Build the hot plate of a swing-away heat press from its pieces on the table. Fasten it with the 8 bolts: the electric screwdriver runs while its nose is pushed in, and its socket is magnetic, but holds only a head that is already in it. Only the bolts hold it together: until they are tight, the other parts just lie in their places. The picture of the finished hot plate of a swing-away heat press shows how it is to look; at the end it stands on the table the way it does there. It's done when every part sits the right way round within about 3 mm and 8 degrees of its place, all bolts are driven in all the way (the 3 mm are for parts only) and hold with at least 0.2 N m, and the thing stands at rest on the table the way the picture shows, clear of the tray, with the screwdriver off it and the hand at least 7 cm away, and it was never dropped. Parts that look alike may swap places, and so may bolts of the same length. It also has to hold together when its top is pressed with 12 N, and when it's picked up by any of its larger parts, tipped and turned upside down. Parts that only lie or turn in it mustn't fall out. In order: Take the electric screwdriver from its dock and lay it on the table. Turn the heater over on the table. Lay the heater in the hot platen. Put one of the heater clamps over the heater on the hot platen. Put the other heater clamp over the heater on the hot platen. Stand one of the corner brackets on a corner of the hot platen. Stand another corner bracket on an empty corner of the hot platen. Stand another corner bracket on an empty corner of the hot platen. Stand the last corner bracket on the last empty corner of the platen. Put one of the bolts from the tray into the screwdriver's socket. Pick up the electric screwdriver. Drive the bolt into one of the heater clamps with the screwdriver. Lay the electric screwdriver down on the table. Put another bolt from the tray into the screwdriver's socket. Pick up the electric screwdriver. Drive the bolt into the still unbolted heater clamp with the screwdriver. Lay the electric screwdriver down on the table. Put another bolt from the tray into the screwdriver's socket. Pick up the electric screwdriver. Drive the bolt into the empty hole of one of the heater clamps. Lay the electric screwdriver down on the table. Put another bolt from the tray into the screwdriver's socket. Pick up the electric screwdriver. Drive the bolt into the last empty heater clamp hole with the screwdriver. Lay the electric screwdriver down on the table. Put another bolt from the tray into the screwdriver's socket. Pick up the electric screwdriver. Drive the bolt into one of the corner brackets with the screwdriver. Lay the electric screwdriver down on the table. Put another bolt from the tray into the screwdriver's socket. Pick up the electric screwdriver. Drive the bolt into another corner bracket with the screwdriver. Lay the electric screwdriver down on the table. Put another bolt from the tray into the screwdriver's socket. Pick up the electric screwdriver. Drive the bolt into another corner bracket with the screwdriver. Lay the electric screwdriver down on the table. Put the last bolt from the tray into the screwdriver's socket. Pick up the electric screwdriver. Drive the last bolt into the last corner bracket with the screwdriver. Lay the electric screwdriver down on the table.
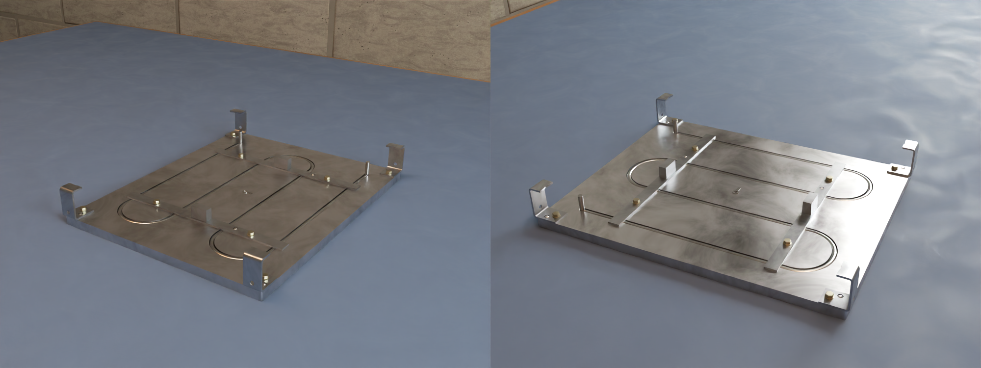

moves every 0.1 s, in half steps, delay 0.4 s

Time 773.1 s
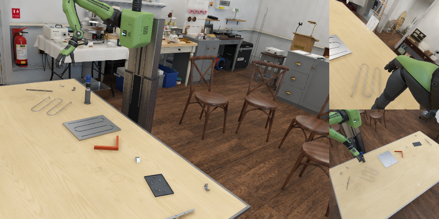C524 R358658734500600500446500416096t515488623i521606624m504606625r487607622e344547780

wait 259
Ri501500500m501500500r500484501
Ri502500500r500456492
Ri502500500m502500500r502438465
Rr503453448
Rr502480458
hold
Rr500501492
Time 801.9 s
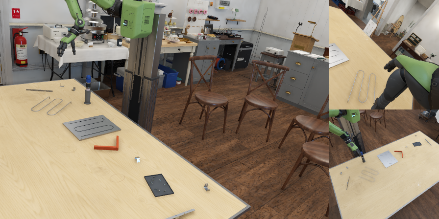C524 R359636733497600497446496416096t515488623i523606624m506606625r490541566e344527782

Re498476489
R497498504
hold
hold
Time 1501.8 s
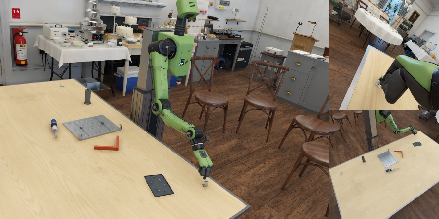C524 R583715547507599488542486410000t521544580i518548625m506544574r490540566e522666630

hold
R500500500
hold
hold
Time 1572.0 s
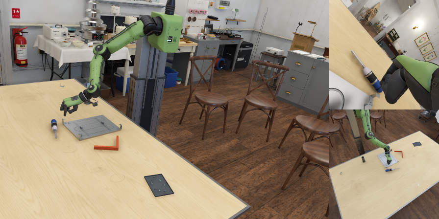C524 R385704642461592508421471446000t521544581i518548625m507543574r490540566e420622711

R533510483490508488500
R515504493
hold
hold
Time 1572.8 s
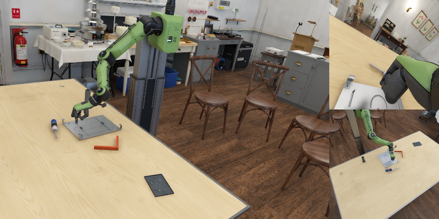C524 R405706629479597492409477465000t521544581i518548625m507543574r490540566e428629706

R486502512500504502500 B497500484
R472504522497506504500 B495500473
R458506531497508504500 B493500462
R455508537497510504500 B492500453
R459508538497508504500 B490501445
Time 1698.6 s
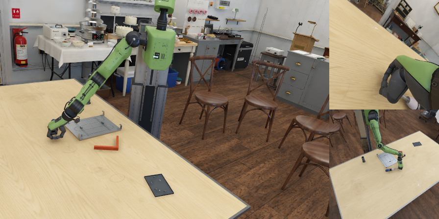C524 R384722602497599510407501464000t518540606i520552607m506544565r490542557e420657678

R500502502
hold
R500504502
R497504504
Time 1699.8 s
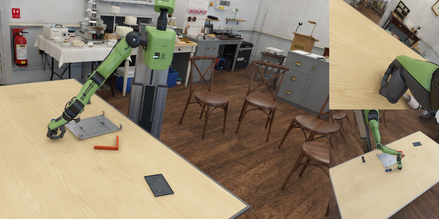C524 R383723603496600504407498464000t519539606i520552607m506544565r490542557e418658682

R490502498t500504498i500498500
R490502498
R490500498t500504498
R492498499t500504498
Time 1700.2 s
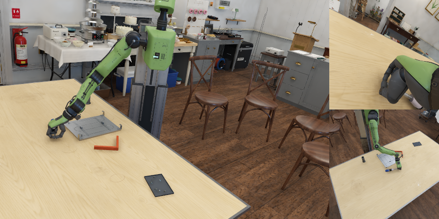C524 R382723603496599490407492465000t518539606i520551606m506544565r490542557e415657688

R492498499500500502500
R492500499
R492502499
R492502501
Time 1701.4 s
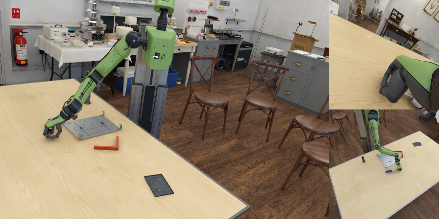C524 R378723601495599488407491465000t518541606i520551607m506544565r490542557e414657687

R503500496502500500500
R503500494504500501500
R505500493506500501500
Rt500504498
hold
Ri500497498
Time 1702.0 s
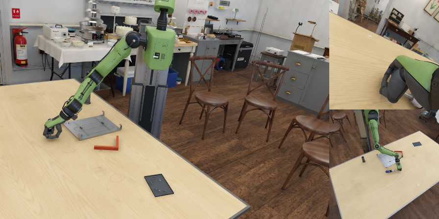C524 R378723601495599489407491465000t518541606i520551607m506544565r490542557e414657686

hold
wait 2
Rt500503498i500498499m500500501r500500501
Rt500499499i500503500m500499505r500499504
Rt500494500i499508500m500499504r500497507
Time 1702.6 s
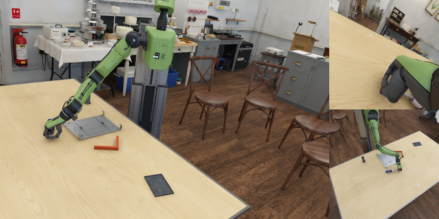C524 R378723600495599491407492464000t518541606i519551607m506544564r490542557e415657684

Rt500493501i499509501m500500507r500498507
Rt500495501i499507501m500500505
Rm500500505
Rt500499500m500500502
Ri500499500
Ri500499500
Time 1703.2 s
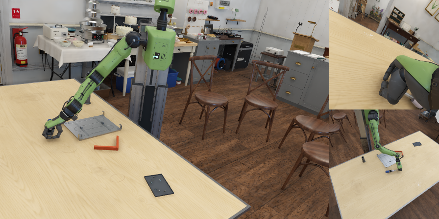C524 R378723600495599491407492464000t518536606i519558607m506543570r490540564e415657684

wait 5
R500492500
R502484502
R501472506499502506500
R498462510499502508500
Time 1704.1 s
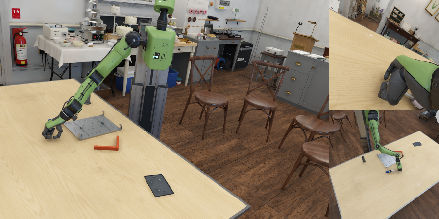C524 R378723600495599491407492464004t518534607i518560608m506543574r490540566e415657684

R493458515501502508500
R494460521501502508500
R494468521499502508500
R497476520499502506500
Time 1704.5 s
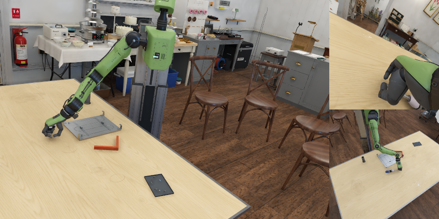C524 R378719601493599491407490465003t518534607i518560608m506543574r490540566e414656686

R496486511499502504500
R499494504500500502500
hold
hold
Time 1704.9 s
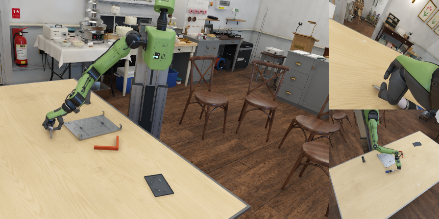C524 R377711605487599490407485466003t518534607i518560608m506543574r490540566e409653691

hold
hold
hold
hold
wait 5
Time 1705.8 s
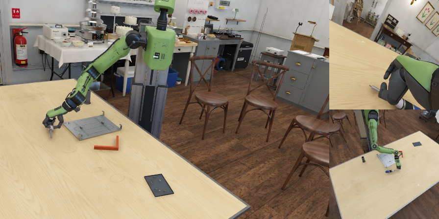C524 R377710606486599490407483467003t518534607i518560608m506543574r490540566e407652693

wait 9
Rt500498503i499502504m500500503
Rt500488512i499515514m499502517
Rt501475517i501531517m498519539
Rt500464513i505538510m498547545
Rt499468505i505528502m501558531
Rt497479500i505514499m502539511
Ri503505499m502521501
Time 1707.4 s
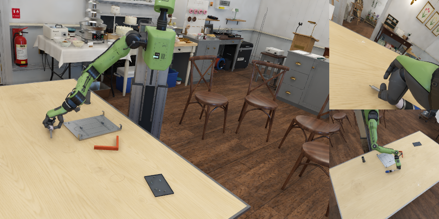C524 R377710606486599490407483467009t518530611i517565615m506543580r490540566e407652693

hold
hold
hold
hold
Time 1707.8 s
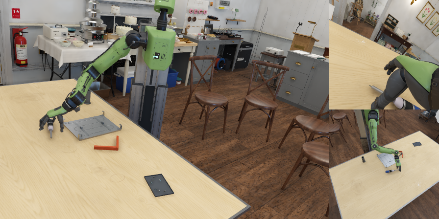C524 R377710606486599490407483467096t517491624i522605625m506599626r490540566e407652693

hold
hold
hold
hold
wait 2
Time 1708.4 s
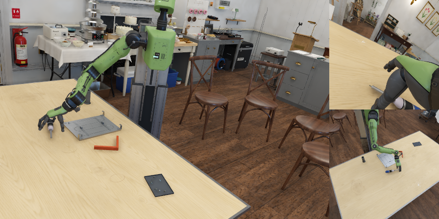C524 R377710606486599490407483467096t515488623i524606624m506606626r490540566e407652693

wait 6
Rt500502501i500499501m500499500
R501494492t500514501i500491501m500491499
R501482482504500503500t500516501i500487501m500488500
R506472463506498501500t500512501i500487501m500488500
R514466444506496499500i500488500m500488500
R526476433507492495500i500490500m500489500
R536494435508488491500t500501498i500497500m500495500
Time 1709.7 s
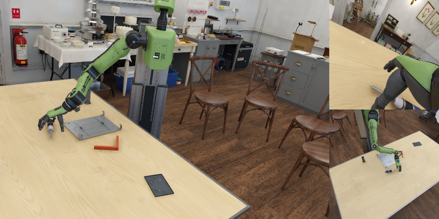C524 R377710606486599490407483467096t515491624i524602625m506603625r490540566e407652692

R537512448508488491500t500506499i500498500m500496500
R530522465505488493500t500502500i500496500m500497500
R519518481503492496500t500515499i499489499m500489498r500501498
Rt502530496i499483498m500484497r500500497
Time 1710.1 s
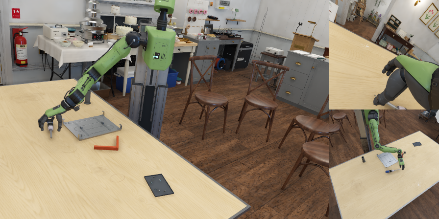C524 R379704596488599494408486463068t515504625i524586626m506587625r490540566e412653682

R500502500500500500500t502533493i499485497m500485496r500500497
Rt499490501i501509501m500509502r500500502
Rt498477503r500500503
hold
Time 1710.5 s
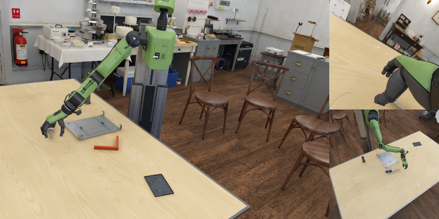C524 R385707587494600498411493455056t515510625i524580625m506581625r490540565e418654674

Rm500504500 B496500498
R495500505500502502500 B484500491
R481500515500506502500 B468501482
R468498531499508504500 B454501473
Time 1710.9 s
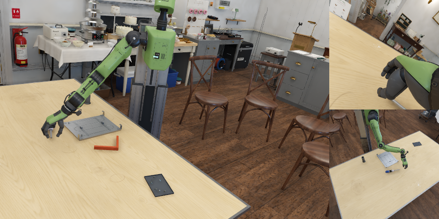C524 R385708587494600498411494455045t515519625i524579626m506579625r490540565e419654673

R466498535499508504500 B447501470
R478500523499506504500 B448501471
B457501475
R508500491500500500500 B471501483
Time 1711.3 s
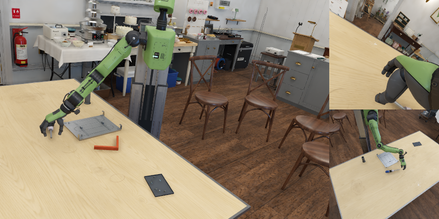C524 R380708597493600499409493459058t515510625i524583626m506583625r490540566e415654682

R522500475500496498500 B487500493
R530498467501492496500
R530498467501492496500
R520498477500494498500
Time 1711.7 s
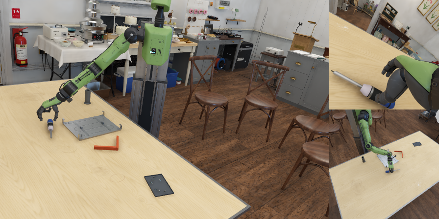C524 R362708634491600499405491470058t515510625i524583626m506583625r490540566e407653713

hold
hold
hold
hold
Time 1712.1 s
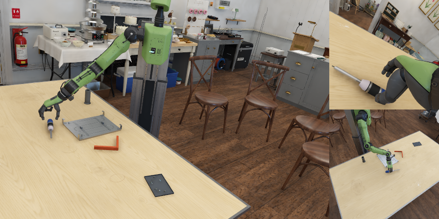C524 R365708633493600499406493468058t515510625i524583626m506583625r490540566e409654715

hold
hold
hold
hold
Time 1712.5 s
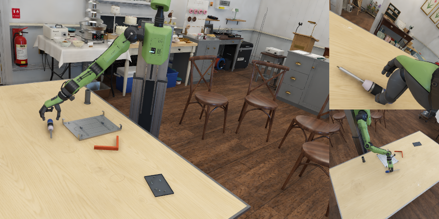C524 R366707632494600498406494466058t515510625i524583626m506583625r490540566e409654714

hold
hold
hold
hold
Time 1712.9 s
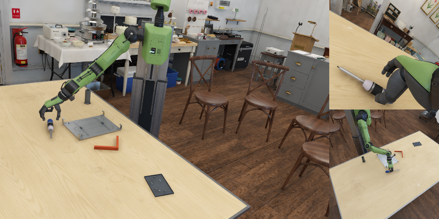C524 R366707632494600499406494466058t515510625i524583626m506583625r490540566e409654714

hold
hold
hold
hold
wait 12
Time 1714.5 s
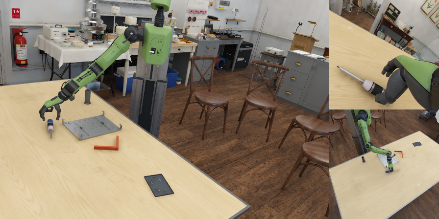C524 R366707632494600498406494466058t515510625i524583626m506583625r490540566e409654714

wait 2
R500504500
R500512500500498498500
R502522500
R502534502501498496500
R500538502501498496500
R500536500503498496500
R498528498
R500524500500500498500
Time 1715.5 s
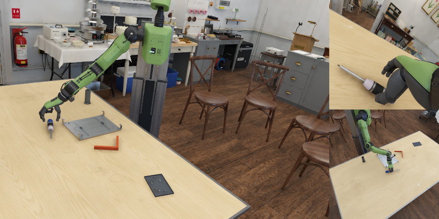C524 R366710632495600499406495466058t515510625i524583626m506583625r490540566e410655713

R500518500500500498500
R500514500
R500508500
R500504500500500500500
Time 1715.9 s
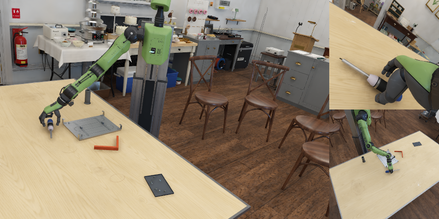C524 R366717632498600500407498464058t515510625i524583626m506583625r490540566e412655711

hold
hold
hold
hold
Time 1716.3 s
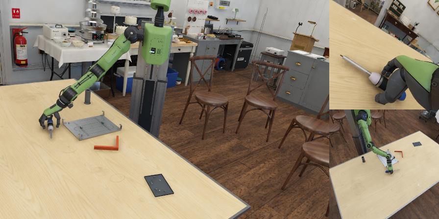C524 R366720632499600500407499464058t515510625i524583626m506583625r490540566e413655710

Rt500506500i500495500m500495500
hold
Rt500506500i500495500m500495500
Rm500499500
Rt501511498i499494499m500495499r500500498
Rt502521496i499489498m500490498r500500497
Rt501519496i499489498m500489498r500500497
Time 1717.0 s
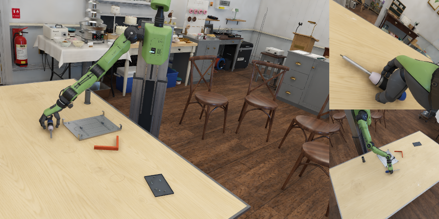C524 R366721632499600500407499464050t515514625i524579626m506580625r490540566e413655710

Rt502522493i499488497m499488496r500500497
R500500500t502521493i499487497m499489497r500500497
Rt502523493i499485497m500488497r500500497
Rt502523492m500488497r500500497
